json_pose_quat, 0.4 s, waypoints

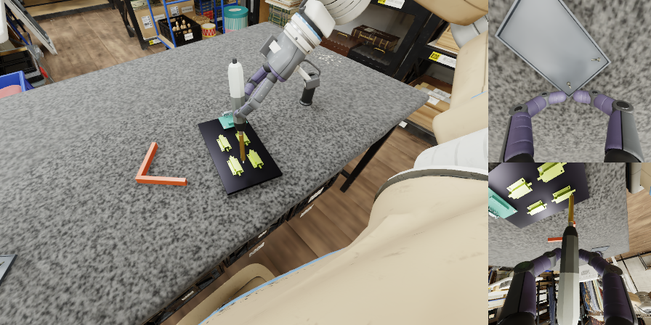R 375 -247 207, 27 58 -77, -78 59 18, 20, tips 0 -18 146, 0 18 145. L 472 293 26, 0 1 -100, 97 23 1, 9, tips 0 13 130, 0 -13 130. Base. Head -37 52. Camera 97 -46 466, 49 -37 -79, -60 -80 0
{"right": {"position": [0.375, -0.247, 0.207], "rotation": [0.258, -0.392, 0.855, 0.222], "gripper": 0.020, "thumb": [0.000, -0.018, 0.146], "index": [0.000, 0.018, 0.145]}, "left": {"position": [0.472, 0.293, 0.026], "rotation": [0.002, -0.619, -0.785, -0.006], "gripper": 0.009, "thumb": [0.000, 0.013, 0.130], "index": [0.000, -0.013, 0.130]}, "base": [0.000, 0.000, 0.000], "head": [-0.646, 0.907]}

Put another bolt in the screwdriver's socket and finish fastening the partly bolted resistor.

{"right": {"position": [0.346, -0.273, 0.190], "rotation": [0.293, -0.512, 0.781, 0.203], "gripper": 0.005, "thumb": [0.000, 0.014, 0.128], "index": [0.000, -0.027, 0.114]}, "left": {"position": [0.473, 0.295, 0.025], "rotation": [0.003, -0.626, -0.780, -0.008], "thumb": [0.000, 0.013, 0.129]}}
